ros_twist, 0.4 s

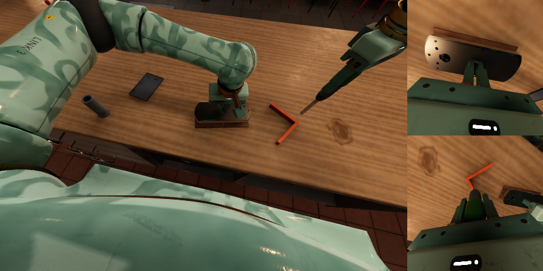R 499 -253 226, 0 0 -100, -63 78 0, 35. L 474 11 71, 12 3 -99, -23 97 0, 7. Base. Camera 171 14 485, 40 9 -91, 23 -97 0

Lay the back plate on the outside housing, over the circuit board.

right_twist: {linear: {x: 0.000, y: 0.000, z: 0.000}, angular: {x: 0.00, y: 0.00, z: 0.00}}
right_gripper: {position: 0.025}
left_twist: {linear: {x: -0.005, y: 0.002, z: 0.000}, angular: {x: -0.02, y: 0.01, z: 0.06}}
left_gripper: {position: 0.000}
cmd_vel: {linear: {x: 0.000, y: 0.000}, angular: {z: 0.000}}
